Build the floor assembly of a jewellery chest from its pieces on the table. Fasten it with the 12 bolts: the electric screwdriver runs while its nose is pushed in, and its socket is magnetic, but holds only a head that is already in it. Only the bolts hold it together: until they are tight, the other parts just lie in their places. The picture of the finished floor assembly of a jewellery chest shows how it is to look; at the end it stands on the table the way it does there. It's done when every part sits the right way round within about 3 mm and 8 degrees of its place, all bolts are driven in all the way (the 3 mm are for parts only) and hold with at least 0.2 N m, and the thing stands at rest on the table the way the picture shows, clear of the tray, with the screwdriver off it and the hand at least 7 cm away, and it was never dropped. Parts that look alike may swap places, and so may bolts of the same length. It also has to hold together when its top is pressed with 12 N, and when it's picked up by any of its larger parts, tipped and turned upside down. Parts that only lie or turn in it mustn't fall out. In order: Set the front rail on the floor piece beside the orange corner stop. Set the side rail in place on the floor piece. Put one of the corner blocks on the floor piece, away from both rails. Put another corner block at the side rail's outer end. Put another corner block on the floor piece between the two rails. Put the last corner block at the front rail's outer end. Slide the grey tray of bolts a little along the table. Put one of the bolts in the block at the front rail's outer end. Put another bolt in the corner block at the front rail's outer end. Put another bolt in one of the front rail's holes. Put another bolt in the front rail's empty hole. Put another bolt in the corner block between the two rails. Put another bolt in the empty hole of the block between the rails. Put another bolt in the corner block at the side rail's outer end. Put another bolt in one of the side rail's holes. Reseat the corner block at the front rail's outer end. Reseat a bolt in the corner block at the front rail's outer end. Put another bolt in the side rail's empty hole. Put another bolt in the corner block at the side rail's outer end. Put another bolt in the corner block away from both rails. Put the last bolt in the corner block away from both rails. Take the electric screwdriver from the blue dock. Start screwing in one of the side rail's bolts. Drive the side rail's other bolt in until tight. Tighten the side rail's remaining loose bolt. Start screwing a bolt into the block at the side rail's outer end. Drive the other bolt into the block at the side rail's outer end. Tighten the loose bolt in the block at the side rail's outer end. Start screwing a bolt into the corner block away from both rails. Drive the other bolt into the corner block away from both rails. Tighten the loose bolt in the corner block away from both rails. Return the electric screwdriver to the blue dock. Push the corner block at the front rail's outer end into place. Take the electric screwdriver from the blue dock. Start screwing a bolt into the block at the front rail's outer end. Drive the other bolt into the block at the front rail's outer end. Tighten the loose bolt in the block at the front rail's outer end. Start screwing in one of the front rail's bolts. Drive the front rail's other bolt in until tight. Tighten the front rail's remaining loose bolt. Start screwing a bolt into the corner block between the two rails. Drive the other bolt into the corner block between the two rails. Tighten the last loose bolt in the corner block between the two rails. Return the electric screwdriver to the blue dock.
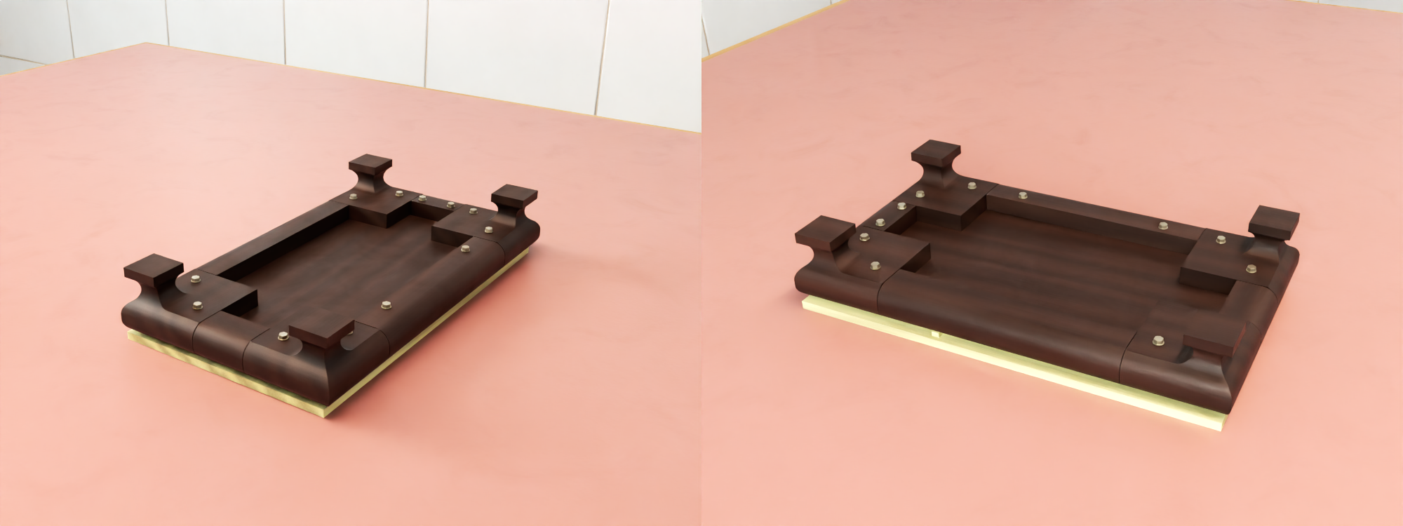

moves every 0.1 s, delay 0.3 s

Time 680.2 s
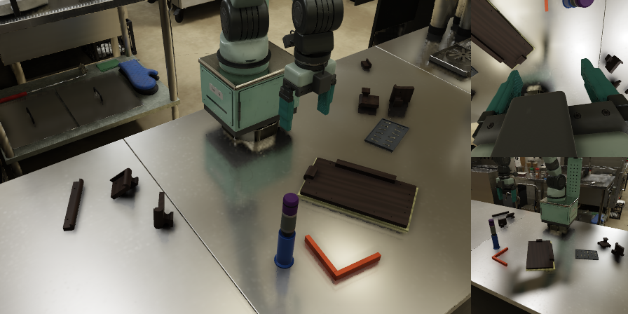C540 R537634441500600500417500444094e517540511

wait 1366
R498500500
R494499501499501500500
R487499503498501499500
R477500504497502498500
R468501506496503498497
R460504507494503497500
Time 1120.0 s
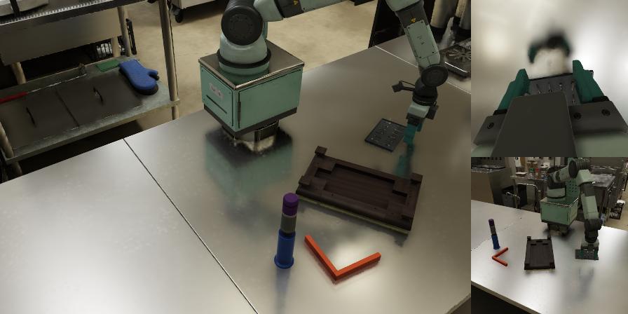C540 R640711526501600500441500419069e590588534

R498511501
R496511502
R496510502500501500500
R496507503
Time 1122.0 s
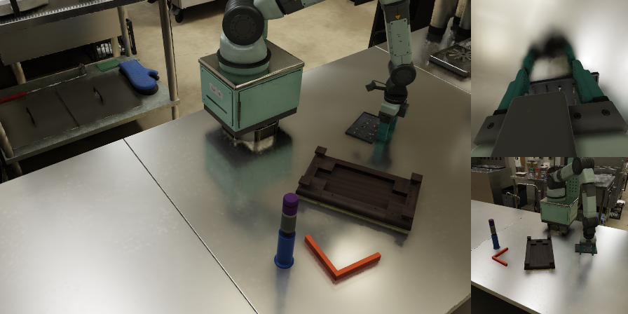C540 R623718537502600499440500420069e589585541

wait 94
R497501503
R497498502
R498493502502499503497
R498486502504499506500
R497482502507499509485
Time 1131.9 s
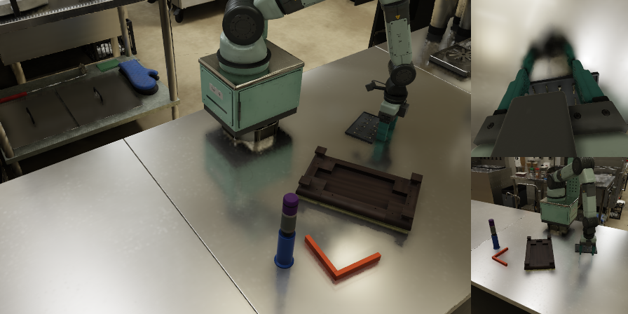C540 R623718537501600499440500420069e589584541

R494483501511499514500
R492485503514499519481
R490488505516499522500
R489491506517499523485
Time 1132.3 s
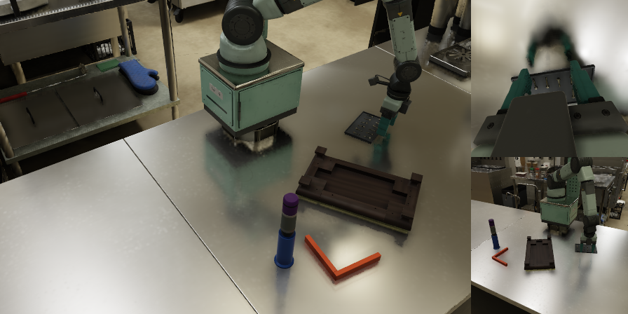C540 R622712538491599507441500419054e587583534

R489494505517499524500
R489497504518499524497
R490499505516499521500
R491501504512499518500
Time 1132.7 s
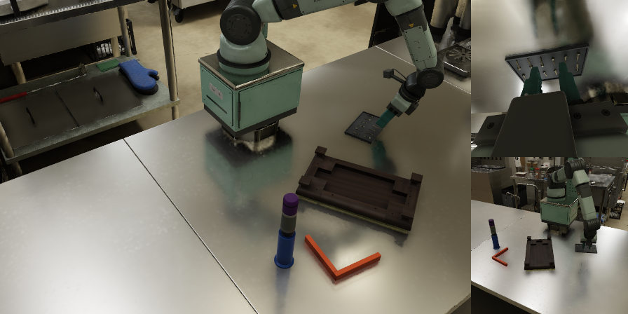C540 R617707540459587528443500418025e590595525

R494502503508499513500
R496502501505500507500
R498501501503500503500
hold
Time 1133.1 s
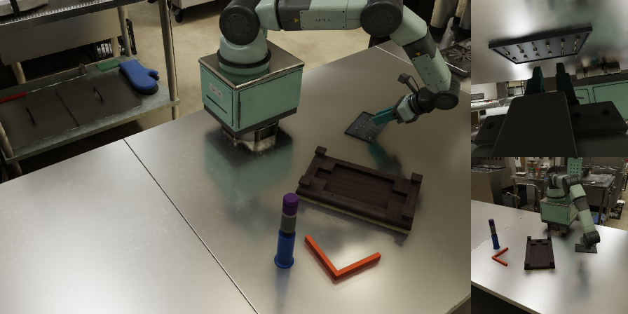C540 R613706542436564543444500417022e593613521

hold
hold
hold
hold
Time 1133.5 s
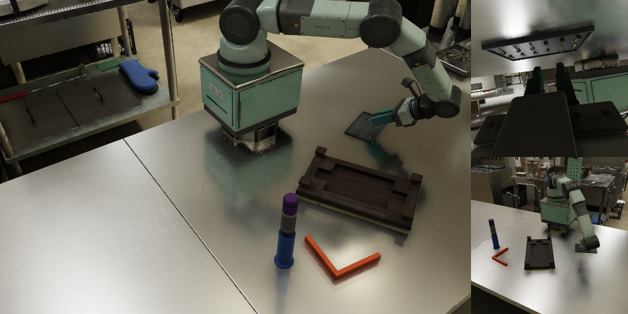C540 R613706542433559545444500417022e594615521

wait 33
R499501500500500500503
R497503501
R495506503500500500493
R493508505
R492510506500500500487
R492510506
